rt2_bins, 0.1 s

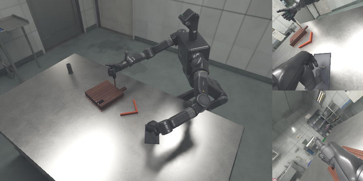R 689 194 238, 18 98 -1, 98 -18 3, 0, tips 65 95 80, 22 45 71, 5 44 71, -11 41 70, -29 46 72. L 438 581 22, 0 0 -100, -42 91 0, 2, tips 17 -34 106, 18 -59 108, 6 -43 74, -10 -41 66, -21 -39 59. Base. Camera 639 1269 1059, -9 -73 -68, -99 11 1

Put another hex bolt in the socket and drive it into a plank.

0 128 128 127 128 128 128 255 128 128 128 128 128 128 128 128 128 128 128 128 128 128 128 128 128 128 128 128 128 249 128 128 128 128 128 128 128 128 128 128 128 128 128 128 128 128 128 128
